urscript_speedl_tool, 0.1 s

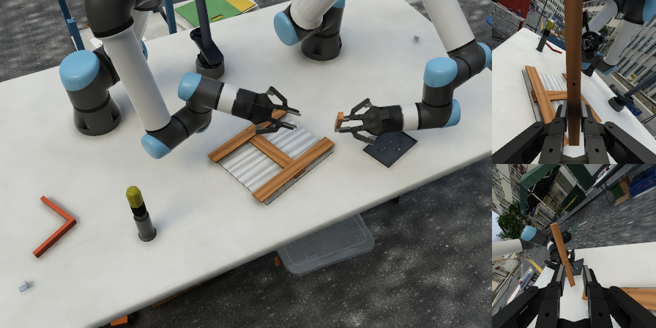R 106 869 841, 95 21 -22, -30 71 -63, 27. L 269 937 882, -99 16 1, -8 -55 83, 18. Camera 1073, -1 78 62, 100 1 0

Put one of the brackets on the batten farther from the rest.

speedl(in_tool([0.083, 0.088, -0.193, -0.48, 0.11, 0.66]), a=5) # right
rq_move(174) # right
speedl(in_tool([0.000, 0.001, 0.120, 0.72, -0.91, -0.12]), a=5) # left
rq_move(255) # left
